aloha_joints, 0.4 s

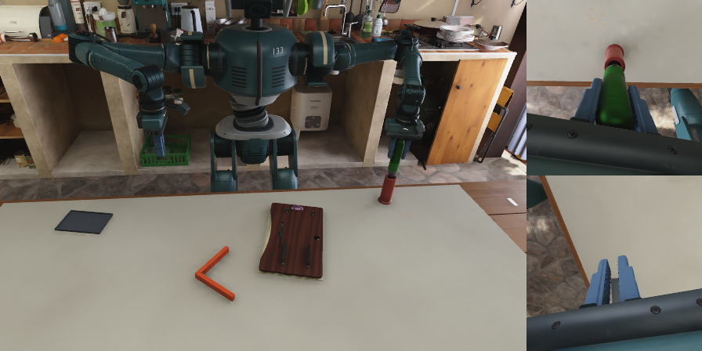R joints 126 70 -122 122 -79 86 -41, 368 -301 1037, 0 1 -100, 100 0 0, 12. L joints 59 102 -71 121 -91 77 8, 295 453 953, 0 0 -100, -21 -98 0, 32. Torso joints 426. Base. Camera 1277 -111 1543, -83 10 -55, 10 99 2
[1.031, 1.777, -1.246, 2.116, -1.587, 1.340, 0.143, 0.29, 2.193, 1.223, -2.126, 2.135, -1.375, 1.493, -0.718, 0.11, 0.426, 0.000, 0.000, 0.000]

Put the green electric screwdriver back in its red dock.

[1.015, 1.765, -1.261, 2.105, -1.605, 1.314, 0.146, 0.00, 2.193, 1.224, -2.127, 2.136, -1.375, 1.493, -0.719, 0.11, 0.426, 0.000, 0.000, 0.000]
